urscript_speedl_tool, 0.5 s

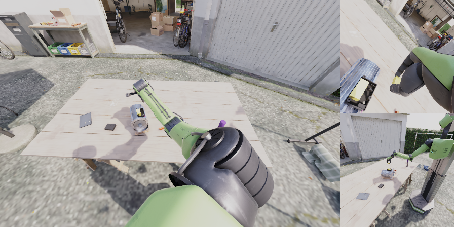R -196 558 603, 3 100 7, -31 -6 95, 10, tips 15 30 124, 15 64 125, 7 45 63, -10 42 57. Base. Head -48 50. Camera 825, 0 77 64, 100 0 0

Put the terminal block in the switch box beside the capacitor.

speedl(in_tool([0.041, -0.003, 0.031, 0.02, 0.05, -0.05]), a=5)
rq_move(255)
set_thumb([0.000, 0.000, 0.000])
set_index([0.000, 0.000, 0.000])
set_middle([0.000, 0.000, 0.000])
set_ring([0.000, 0.000, 0.000])
set_base([0.000, 0.000, 0.000])
set_head([0.00, 0.00])
